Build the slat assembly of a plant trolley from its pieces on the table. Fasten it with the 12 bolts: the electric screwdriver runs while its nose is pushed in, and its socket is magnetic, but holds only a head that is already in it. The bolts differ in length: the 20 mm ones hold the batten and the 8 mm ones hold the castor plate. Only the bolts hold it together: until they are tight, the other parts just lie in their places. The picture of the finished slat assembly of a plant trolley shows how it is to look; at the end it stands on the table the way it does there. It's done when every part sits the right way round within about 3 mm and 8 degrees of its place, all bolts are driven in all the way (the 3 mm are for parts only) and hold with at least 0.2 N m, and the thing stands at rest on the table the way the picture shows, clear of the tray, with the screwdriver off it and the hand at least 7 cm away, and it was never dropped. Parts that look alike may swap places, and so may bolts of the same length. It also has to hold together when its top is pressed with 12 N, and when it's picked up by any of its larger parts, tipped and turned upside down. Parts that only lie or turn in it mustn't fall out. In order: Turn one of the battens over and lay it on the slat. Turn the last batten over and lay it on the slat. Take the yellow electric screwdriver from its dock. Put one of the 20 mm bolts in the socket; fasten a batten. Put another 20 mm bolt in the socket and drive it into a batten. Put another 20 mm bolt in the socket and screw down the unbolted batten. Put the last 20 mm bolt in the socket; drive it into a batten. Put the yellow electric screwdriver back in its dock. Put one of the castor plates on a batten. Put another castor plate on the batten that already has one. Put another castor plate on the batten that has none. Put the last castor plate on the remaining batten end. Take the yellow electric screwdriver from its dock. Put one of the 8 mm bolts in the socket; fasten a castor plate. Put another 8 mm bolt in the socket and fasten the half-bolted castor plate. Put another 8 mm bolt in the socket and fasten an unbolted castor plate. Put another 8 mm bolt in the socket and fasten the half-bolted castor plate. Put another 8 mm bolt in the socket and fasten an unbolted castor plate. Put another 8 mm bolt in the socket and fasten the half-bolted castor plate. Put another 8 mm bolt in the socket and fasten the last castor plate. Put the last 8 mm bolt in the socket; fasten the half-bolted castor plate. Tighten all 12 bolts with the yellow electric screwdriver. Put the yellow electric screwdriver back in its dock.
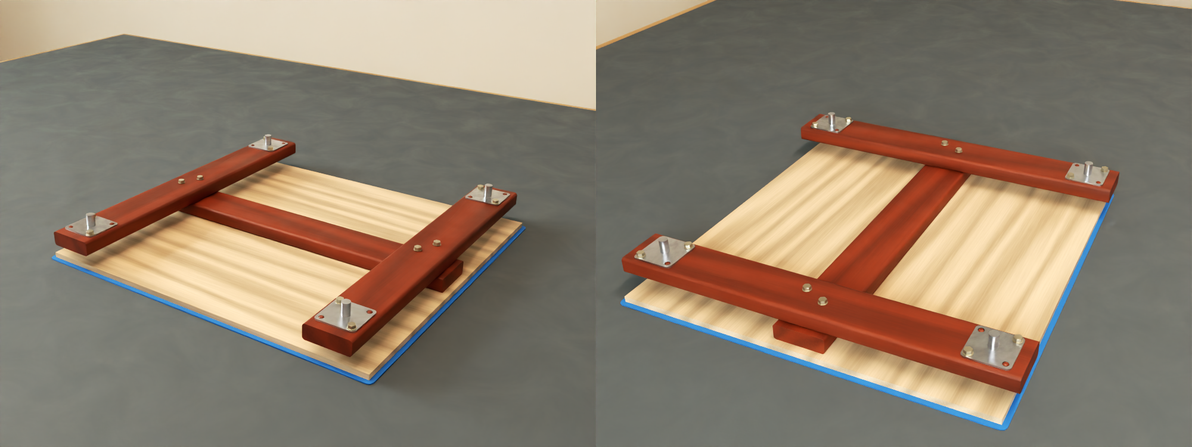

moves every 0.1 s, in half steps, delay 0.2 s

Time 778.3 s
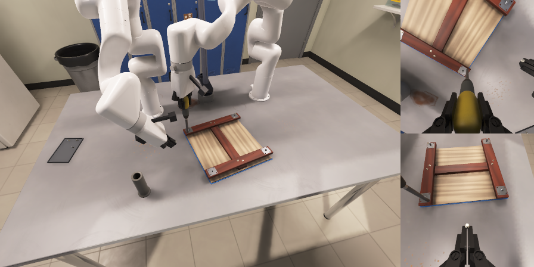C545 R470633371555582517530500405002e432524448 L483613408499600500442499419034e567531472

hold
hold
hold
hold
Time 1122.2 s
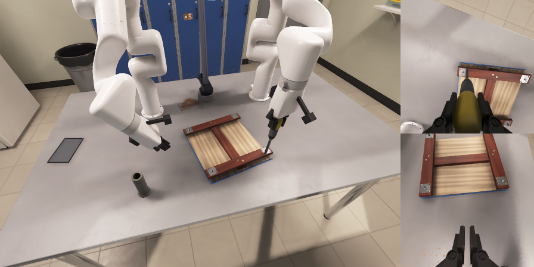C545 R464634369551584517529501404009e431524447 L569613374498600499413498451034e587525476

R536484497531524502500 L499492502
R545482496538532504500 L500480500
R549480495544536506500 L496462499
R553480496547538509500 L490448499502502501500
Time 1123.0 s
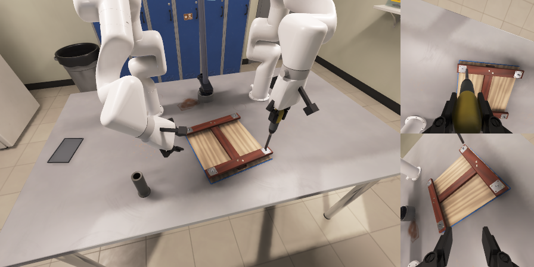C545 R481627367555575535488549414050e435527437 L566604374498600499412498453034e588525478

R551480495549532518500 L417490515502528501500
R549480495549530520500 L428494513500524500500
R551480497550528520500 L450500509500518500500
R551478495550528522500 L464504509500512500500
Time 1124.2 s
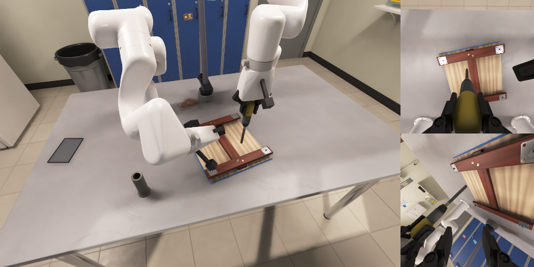C545 R514614364557546568424562521050e447542413 L542600379498600500402498480034e584526476

R551476497547512534500
R548484501545512533500
R542488505536508528500
R540494513527506522500
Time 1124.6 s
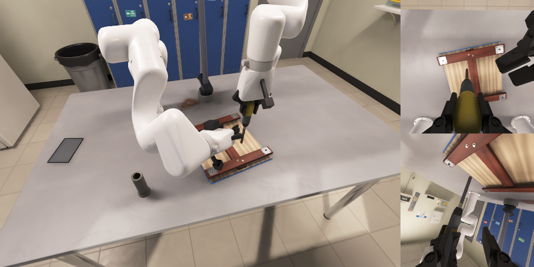C545 R525609363554534577416528547050e452551406 L542600379498600500402498480034e583526476

R536498520519504514500
R527504524511502507500
R518508524505502504500
R514504518
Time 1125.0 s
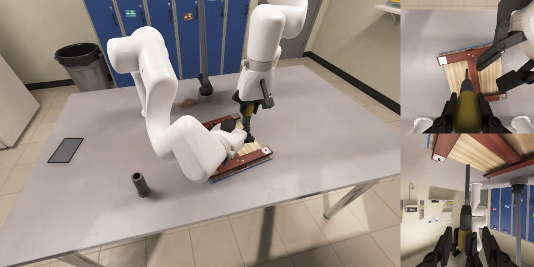C545 R534607366553527581416503554050e455556403 L542600379498600500402498480034e583526476

R508502510
R505502505
R503500503
hold
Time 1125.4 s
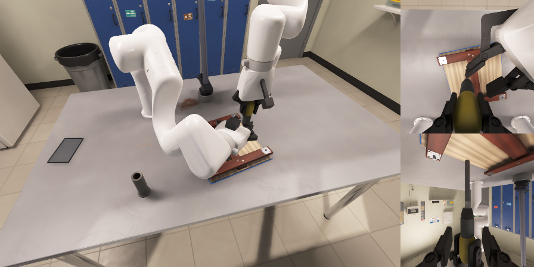C545 R537609370553526581416500555050e456554405 L542600379498600500402498480034e583526476

hold
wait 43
R501502504
R506504510
R512504518
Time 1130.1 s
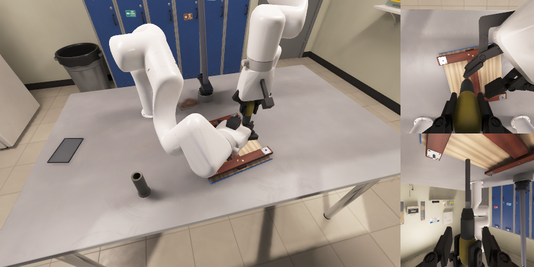C545 R538609370553526581416500555050e457554405 L542600379498600500402498480034e583526476

R515504523
R514506525
R513506522
R510506517
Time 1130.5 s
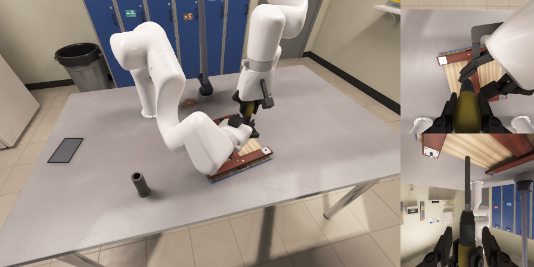C545 R540610374553526581416500555050e457552407 L542600379498600500402498480034e583526476

R508504510500500500460
R505502505500500500460
R503500505500500500460e509500505
R501500502500500500460
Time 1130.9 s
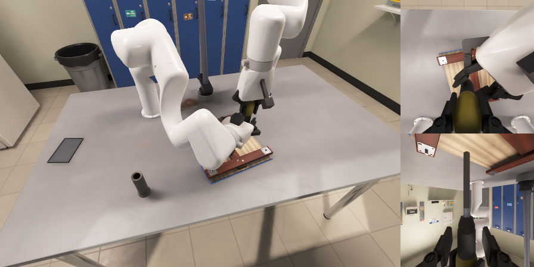C545 R542611377553526581416500555050e458551408 L542600379498600500402498480034e583526476

R500500500500500500461
hold
hold
hold
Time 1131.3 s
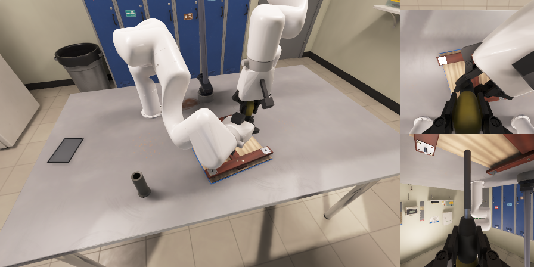C545 R542611378553526581416500555029e459551409 L542600379498600500402498480034e583526476

hold
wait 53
L500498500500500500519
hold
hold
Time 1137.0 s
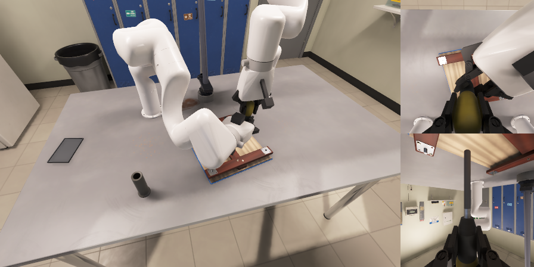C545 R542611378553526581416500555029e459551409 L542600379498600500402498480034e583526476

hold
L499504502
hold
hold
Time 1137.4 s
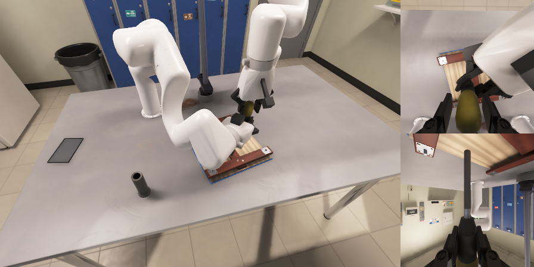C545 R542612378553526581416500555029e459551409 L542600379498600500402498480054e584525476

L500498500
L499492502
L500482500
L500470500
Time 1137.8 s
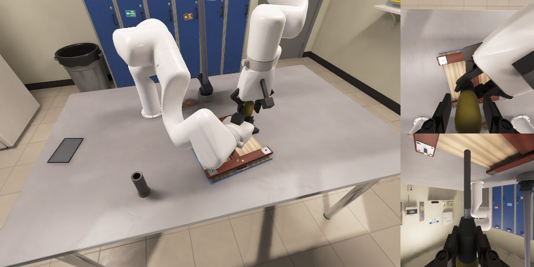C545 R542611378553526581416500555029e459551409 L542600379498600500402498480053e584525476

L500460500
L500450500500500500507
L504446501
L513452504501498498500
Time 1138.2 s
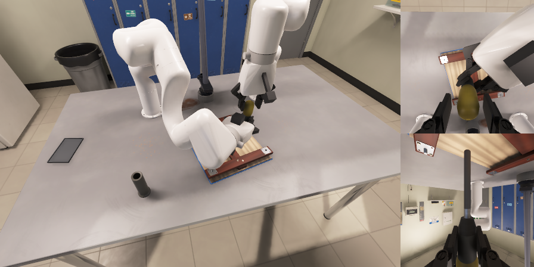C545 R542611378553526581416500555029e459551409 L542594379498600500402498480053e584525477

R495496496500502500500 L530468510501494498500
R487496494498506501500 L550484516500490500500
R474494489497514503500 L569502519500486500500
R459492483496520505500 L580518524502484501500
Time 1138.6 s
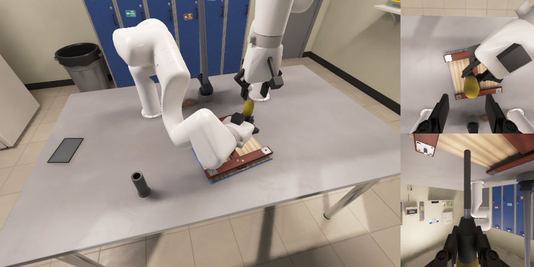C545 R542611378553526581416500555029e459551409 L545584380499600499402499478060e585525479

R441488471496530505500 L588526528502482501500
R427486465494538507500 L592528529500480500500e537496546
R417486463493544509500 L589530531501480498500
R411480461494546507500 L593530532501480498500
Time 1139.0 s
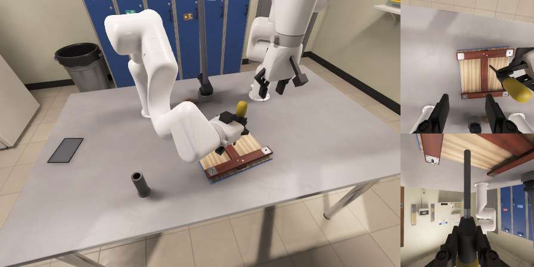C545 R533609374564529571426499567029e453542415 L563587385498600500406498466060e592523488

R410480459496546505500 L593528532500482500500
R409484462496546505500 L594528528500482500500
R407484460496548505500 L593532530501480498500
R406482458497548503500 L592530529500480500500
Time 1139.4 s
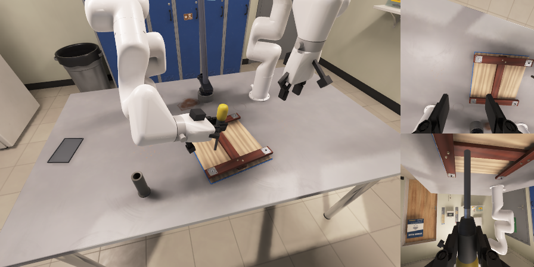C545 R514606365582535545453499588029e442531428 L583593392499600499412499453060e598523497

R410480459498548499500 L591530529500480500500
R406478456496550499500 L595530530501480498500
R408480458496548499500 L591530531501482498500
R405480459497548497500 L595534530500480500500e510504517
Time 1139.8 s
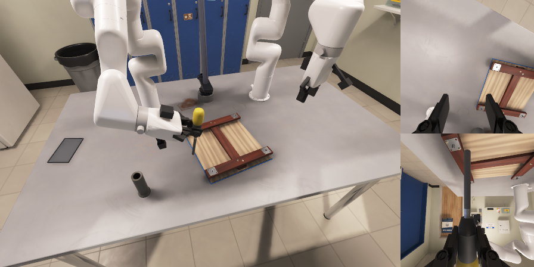C545 R493602356592538511488500599029e433525442 L603600398499600500420499440060e601524504

R407482460497548495500 L592532527498480499500
R406478458498548493500 L592530527499482498500
R407478460498546493500 L580522524501484498500
R409478462496546493500 L565518520501486498500
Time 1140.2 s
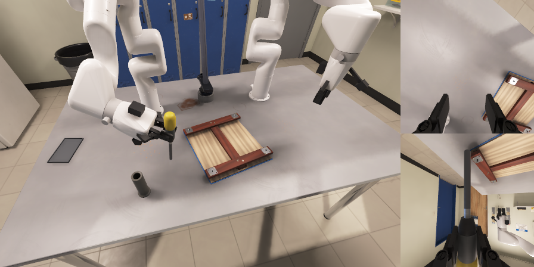C545 R473598348591536477524502597029e427523454 L623607405499600499429499429060e602525507

R416486467496542493500 L546512515500490500500
R426496469496538493500 L530508512500494500500
R444508476496528493500 L515504506
R462516481497520495500
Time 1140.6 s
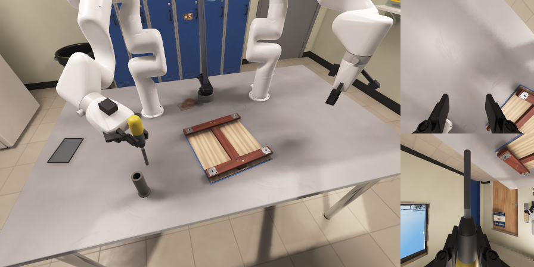C545 R453594340579530447555502583029e425523462 L638612409499600500437499422060e602525506

R479524486499512496500
R496524493499506498500 L500500500
R501520498
R500514500
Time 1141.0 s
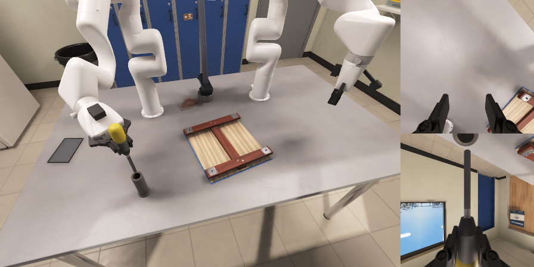C545 R444598336571526434568500573029e425523460 L640612410500600500438499422060e602525506

R500506500
hold
hold
hold
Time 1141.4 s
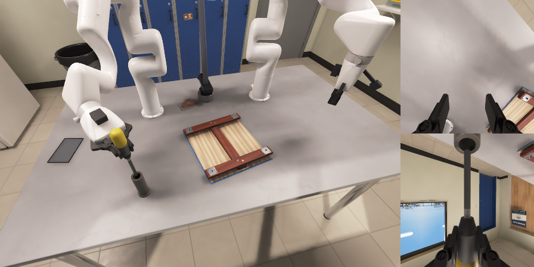C545 R443601335570525433569501573029e425523457 L640612410500600500438499422060e602525506

R500500500
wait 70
R500502500
R500508500
R500520500
R500534500
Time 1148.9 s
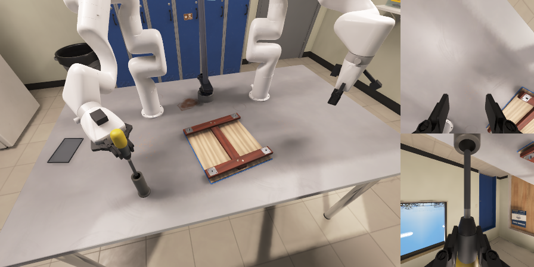C545 R444602335570525433569501573029e425523457 L640612410500600500438499422060e602525506

R500546500
R498556501
R499562504
R501566502
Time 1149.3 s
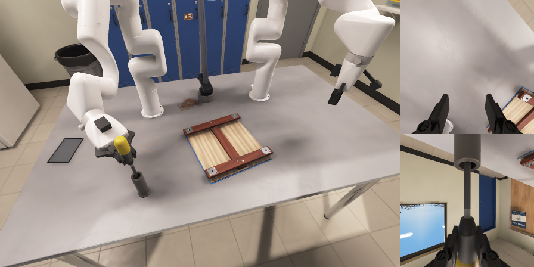C545 R444610335570525433569501573029e426523451 L640612410500600500438500422060e602525506

R500558500
R499550498
R501536498
R500524500
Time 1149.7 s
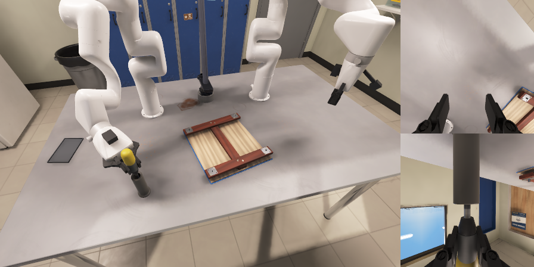C545 R443624335570525433569501573029e428526439 L640612410500600500438500422060e602525506

R500516500
R501512498
R500508500
R500506500
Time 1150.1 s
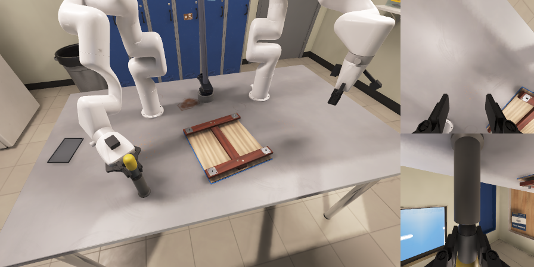C545 R444629335570525433569501573029e429528433 L640612410500600500438499422060e602525506

R499504502
hold
hold
hold
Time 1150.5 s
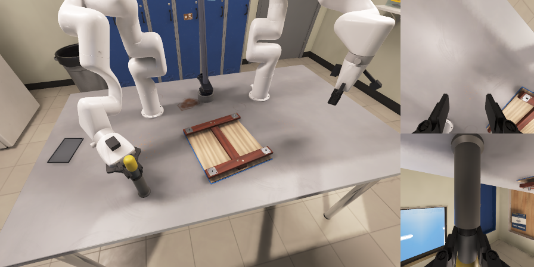C545 R443630335570525433569501573029e429528432 L640612410500600500438499422060e602525506

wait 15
R500500500500500500521
hold
hold
hold
R500500500
hold
hold
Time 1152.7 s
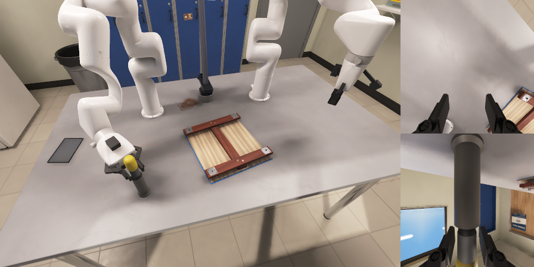C545 R443630335570525433569501573047e429528432 L640612410500600500438499422060e602525506

R498500501
R495498505
R489496509
R481494516
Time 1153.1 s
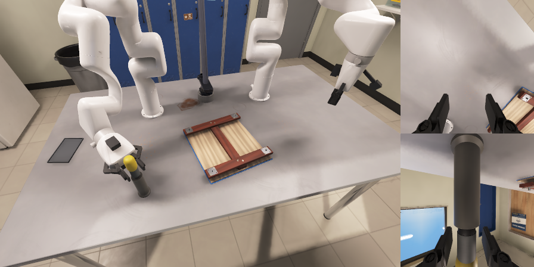C545 R443630336570525433569501573050e429528432 L640612410500600500438499422060e602525506

R472494526
R464488532
R464486534
R466488532
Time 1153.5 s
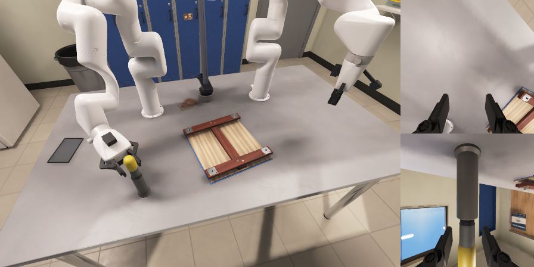C545 R438629340570525433569501572050e427527435 L640612410500600500438499422060e602525506

R472492526
R483494516
R492496508
R495496503
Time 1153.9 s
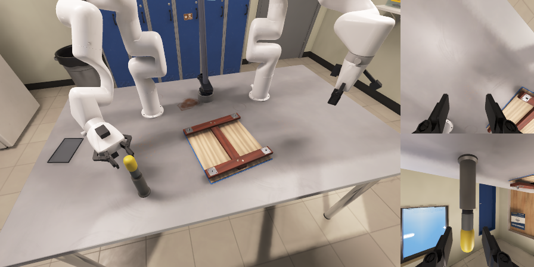C545 R432626346570525433569501572050e425526441 L640612410500600500438499422060e602525506

hold
hold
hold
hold
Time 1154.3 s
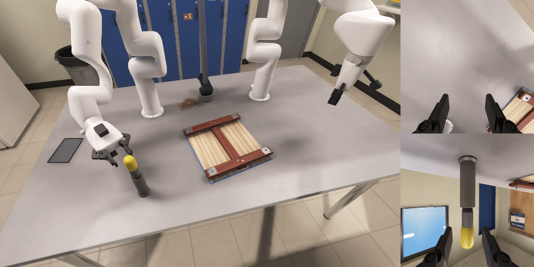C545 R431626347570525433569501572050e424525442 L640612410500600500438499422060e602525506

hold
hold
hold
hold
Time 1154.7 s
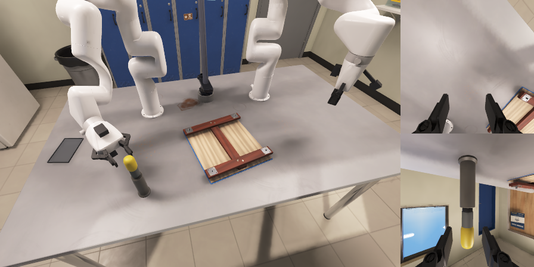C545 R431626347570525433569501572050e424525442 L640612410500600500438499422060e602525506

hold
hold
hold
hold
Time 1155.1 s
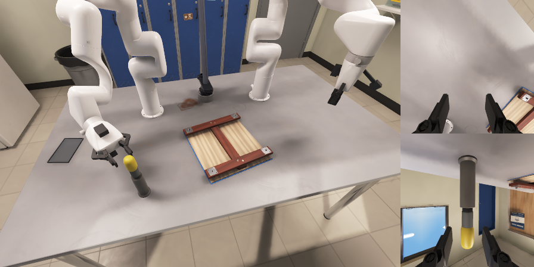C545 R431626347570525433569501573050e425525442 L640612410500600500438499422060e602525506

done
